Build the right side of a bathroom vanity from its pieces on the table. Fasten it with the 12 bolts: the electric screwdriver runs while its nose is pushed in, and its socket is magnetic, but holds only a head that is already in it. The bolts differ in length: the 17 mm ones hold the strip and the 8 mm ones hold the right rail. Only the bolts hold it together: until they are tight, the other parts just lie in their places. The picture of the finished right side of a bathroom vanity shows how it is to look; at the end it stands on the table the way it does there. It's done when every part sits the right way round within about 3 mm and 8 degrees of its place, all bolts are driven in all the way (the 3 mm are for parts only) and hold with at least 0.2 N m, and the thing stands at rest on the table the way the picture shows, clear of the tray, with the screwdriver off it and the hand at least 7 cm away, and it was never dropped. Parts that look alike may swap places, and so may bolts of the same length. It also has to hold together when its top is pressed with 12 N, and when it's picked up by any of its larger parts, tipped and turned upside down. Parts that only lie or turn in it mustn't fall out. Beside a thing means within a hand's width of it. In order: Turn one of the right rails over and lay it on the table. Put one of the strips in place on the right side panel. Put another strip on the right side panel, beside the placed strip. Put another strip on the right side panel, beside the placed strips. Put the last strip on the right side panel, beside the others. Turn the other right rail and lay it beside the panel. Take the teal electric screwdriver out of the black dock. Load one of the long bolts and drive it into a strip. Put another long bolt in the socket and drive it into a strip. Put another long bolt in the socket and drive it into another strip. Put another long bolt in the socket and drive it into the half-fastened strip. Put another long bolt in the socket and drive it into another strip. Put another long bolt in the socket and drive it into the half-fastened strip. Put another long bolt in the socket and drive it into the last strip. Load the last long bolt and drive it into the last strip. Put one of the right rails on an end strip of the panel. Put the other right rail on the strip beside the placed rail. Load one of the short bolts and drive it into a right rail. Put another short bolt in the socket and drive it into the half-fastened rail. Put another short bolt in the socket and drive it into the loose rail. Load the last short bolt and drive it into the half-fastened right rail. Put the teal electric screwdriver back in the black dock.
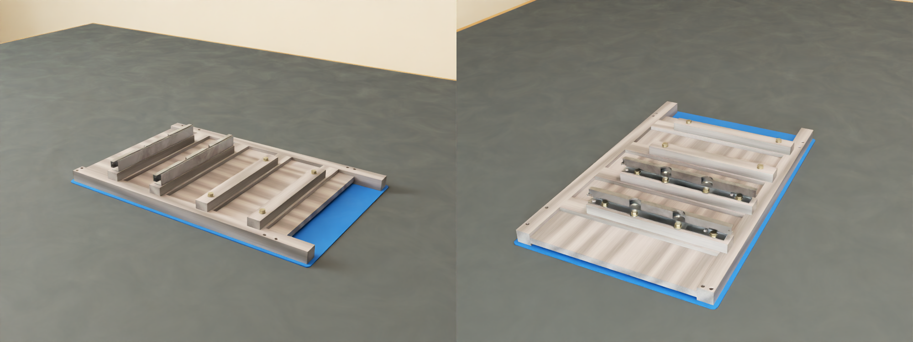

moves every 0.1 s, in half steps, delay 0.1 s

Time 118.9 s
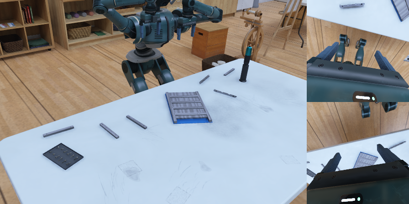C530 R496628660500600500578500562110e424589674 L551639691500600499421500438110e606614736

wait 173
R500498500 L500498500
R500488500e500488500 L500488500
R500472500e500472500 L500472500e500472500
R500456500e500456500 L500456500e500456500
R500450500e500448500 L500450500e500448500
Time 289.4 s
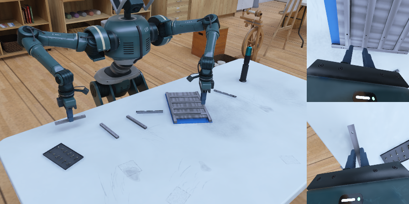C530 R408691529500600500549500413014e354607574 L572689577501600499506501600028e580603643

R601492540502508499500 L583490576502526499500e533518590
R602494541502510499500 L584496578502526499500
R602494541500510500500 L584500578500526500500
R603494538500508500500 L583502576500526500500
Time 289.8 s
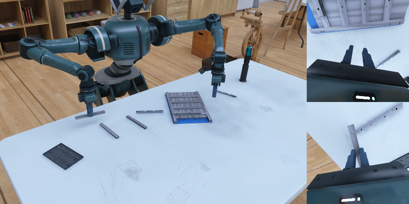C530 R430689537500600500543500410014e359616562 L590688594501600499525501597028e587607662

R603492536500508500500 L581506577502526499500
R606492536500510500500e591578422 L583512576502526499500e506532569
R609494537500510500500 L581514573502526499500
R610494539500510500500 L575518567500526500500
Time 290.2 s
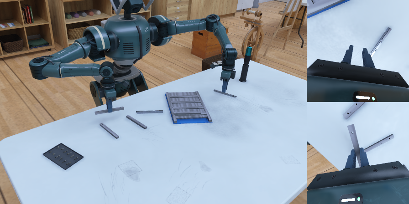C530 R452687545500600500537500407014e374633545 L607689610501600499543500590028e590612679

R608496540500508500500 L565522557500522500500
R607498538499508498500 L549532543502516499500
R605500539501508497500e623528472 L530536526502510499500
R603500538501510497500e620504479 L514536512
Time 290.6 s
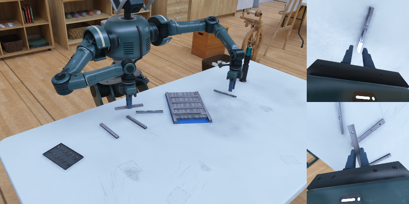C530 R475687554500600500531500405014e401646534 L620695621501600500556499583028e590616686

R604500540500510500500e618484483 L505528504
R603502538500508500500 L500518500500500500500
R604504537499508498500e614498506 L500508500
R604508540501508497500e609494514
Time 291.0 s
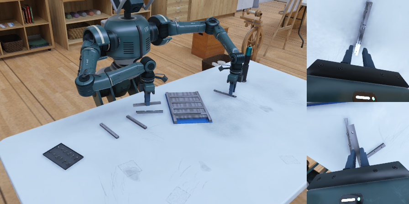C530 R497687562500600500525500403014e428646531 L621700622501600500557499582028e590618686

R604506540501508497500e605480519
R602504537501508497500
R603504536499510498500
R602506537500510500500
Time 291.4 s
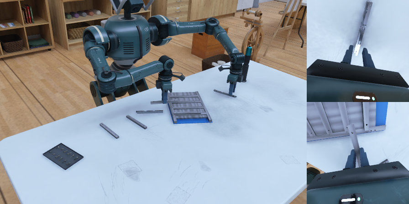C530 R519688570501600500518500402014e451643535 L621700622501600500557499582028e590618686

R599508536502508499500
R594512532501508497500
R578520525501506497500
R553532517499504498500
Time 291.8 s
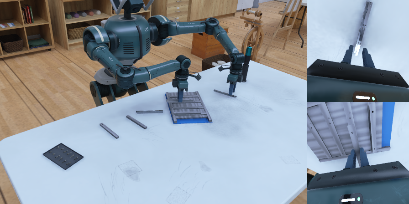C530 R540690578500600500512500401014e470642546 L621700622501600500557499582028e590618686

R528538509
R511536503
R504528500502500499500
R499520498
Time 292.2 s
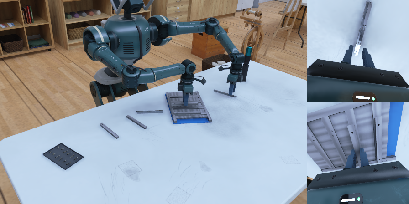C530 R545698580500600500511500401014e476645552 L621700622501600500557499582028e590618686

hold
R500502500
R500500500
hold
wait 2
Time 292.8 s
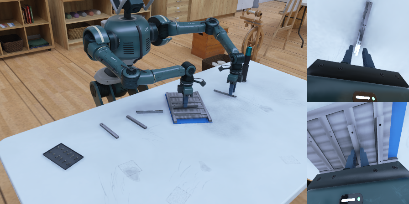C530 R545699580501600500511500401014e475646552 L621700622501600500557499582028e590619686

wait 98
L499502498
R502502499 L501510497
R503506498 L501516497
R502510499 L501516497
R500508500 L502512499
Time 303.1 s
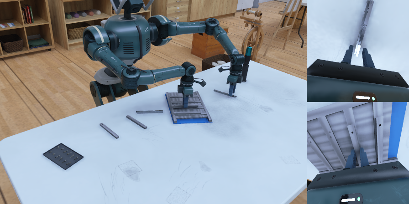C530 R546700579501600500511500401014e475646552 L621702622501600500557499582028e590619685

R500504500 L500508500
R500504500 L500506500
hold
hold
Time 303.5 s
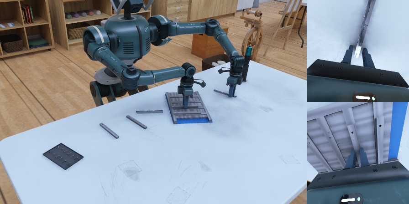C530 R546701579501600500510500401014e475646552 L621704621501600500557499582028e590620684

hold
L500500500500500500471
hold
hold
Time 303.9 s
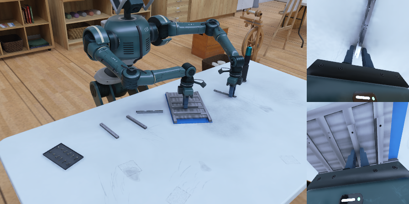C530 R546701579500600500511500401014e476646553 L621704621501600500557499582020e590620684

hold
hold
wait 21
R500502500500500500514
R500502500500500500510
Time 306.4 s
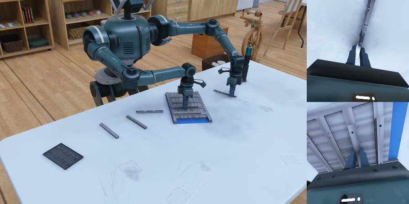C530 R546701579500600500511500401014e476646552 L621704621501600500557499582013e590620684

hold
hold
R500498500
R500490500
R499478498500500500503
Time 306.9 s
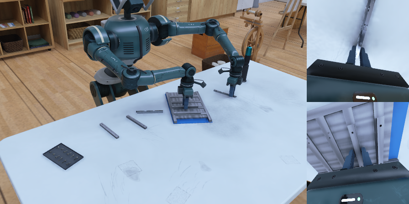C530 R546701579500600500511500401024e476646553 L621704621501600500557499582013e590620684

R493466497500502500500
R484458493500506500500
R460462480500516500500
R434472465500526500500
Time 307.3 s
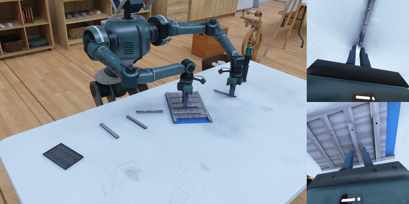C530 R544694579501600500509500400027e474643550 L621704621501600500557499582013e590620684

R415478453500534500500
R407482451501538502500
R405486450501540502500
R405492450501540502500
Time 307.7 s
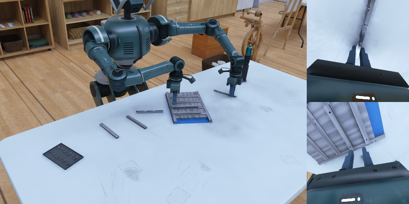C530 R528689570501600500486500401027e459643539 L621704621501600500557499582013e590620684

R405498450501540502500
R403504448501540502500
R403508448501538502500
R402512449501538502500
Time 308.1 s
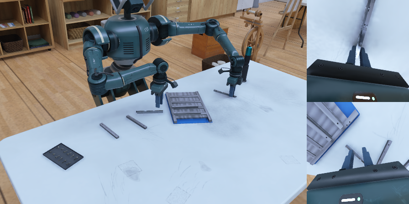C530 R505688558501600500454501411027e432644531 L621704621501600500557499582013e590620684

R407516454499538503500
R414522458498534501500
R434532468500526500500
R452538475501518502500
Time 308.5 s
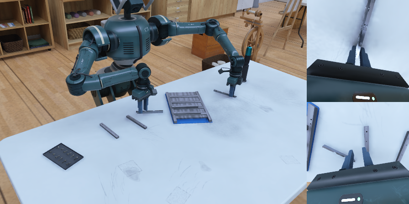C530 R488691549501600499435500424027e415644531 L621704621501600500557499582013e590620684

R476538487501510502500
R491532494
R497522499
R500512500
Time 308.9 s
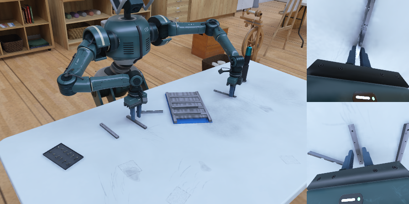C530 R481699546500600500428500430027e407646532 L621704621501600500557499582013e590620684

hold
hold
hold
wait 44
R501508502
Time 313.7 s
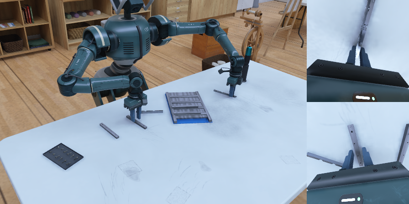C530 R481700546500600500428500430027e407647533 L621704621501600500557499582013e590620684

R502516503
R502518503
R501514502
R500510500
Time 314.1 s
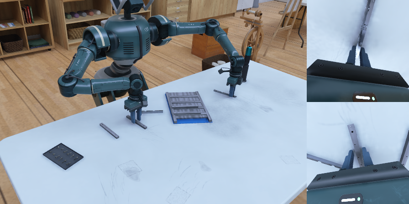C530 R482703546500600500428500430027e408648533 L621704621501600500557499582013e590620684

R500506500
hold
hold
R500500500500500500473
hold
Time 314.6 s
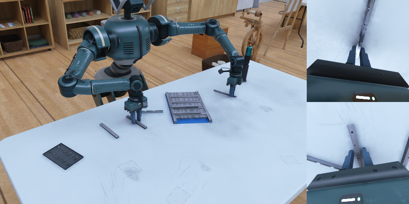C530 R481704546500600500428500430027e408648533 L621704621501600500557499582013e590620684

hold
hold
hold
hold
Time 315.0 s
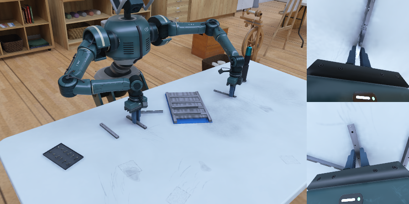C530 R481704546500600500428500430014e408648533 L621704621501600500557499582013e590620684

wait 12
R501492502
R501480502
R504464502
R506450506500498500500
R526448519500490500500
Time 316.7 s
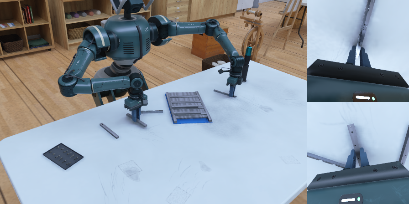C530 R482700546500600500428500430014e408647533 L621704621501600500557499582013e590620684

R547458535500480500500
R568468550500472500500
R582474563500468500500
R587478567500464500500
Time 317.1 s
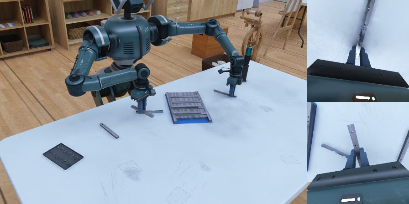C530 R491691553501600500438500422014e420646531 L621704621501600500557499582013e590620684

R587480567500464500500e612486512
R586484565500464500500e607470515
R584490566500464500500
R585496568501464497500
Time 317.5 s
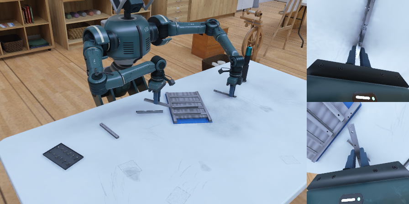C530 R509687567500600500461500408014e444643533 L621704621501600500557499582013e590620684

R586500569501464497500
R585506568499464498500
R584510566499464498500
R578516560502468499500
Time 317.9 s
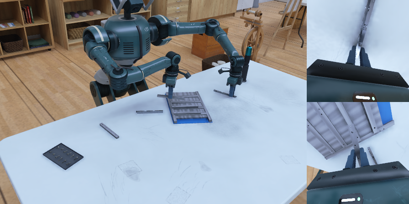C530 R527687582500600500487500401014e465641542 L621704621501600500557499582013e590620684

R570522554502472499500
R550532540499478498500
R532540525499486498500
R515540510
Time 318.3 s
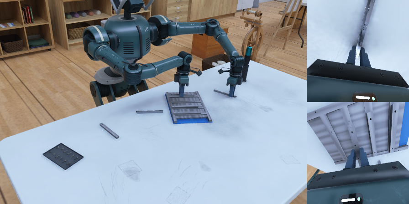C530 R542691594500600500508500400014e479641554 L621704621501600500557499582013e590620684

R507532503
R502522499
R500512500
hold
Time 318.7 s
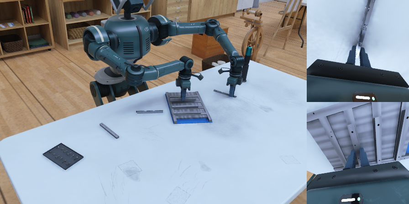C530 R544698595500600500510500401014e480644556 L621704621501600500557499582013e590620684

hold
hold
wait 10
R500504500
R500506500
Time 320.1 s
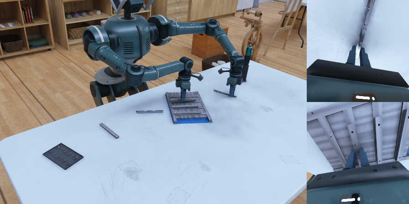C530 R544699595500600500510500401014e480644556 L621704621501600500557499582013e590620684

R500510500
R500510500
R500508500
hold
